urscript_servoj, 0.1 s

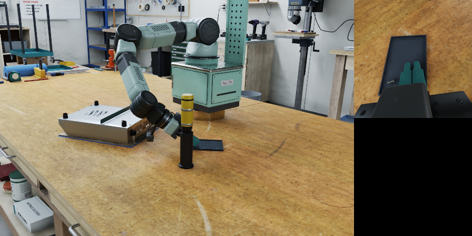R joints 10 91 54 87 -24 54 -111, 312 279 783, -66 44 -61, 55 83 0, 6. Camera 1094 1133 1217, -61 -74 -29, -78 63 1
servoj([0.1775, 1.5902, 0.9391, 1.5221, -0.4107, 0.9421, -1.9381])
rq_move(239)

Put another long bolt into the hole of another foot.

servoj([0.1814, 1.5759, 0.9442, 1.5354, -0.4062, 0.9427, -1.9307])
rq_move(254)
